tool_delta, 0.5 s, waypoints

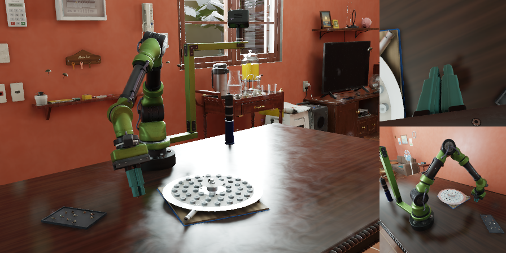R -152 391 991, 23 91 -34, -90 7 -43, 6. Camera 1228, -1 21 98, 100 3 0

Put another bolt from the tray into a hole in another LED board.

R532339522505568487494
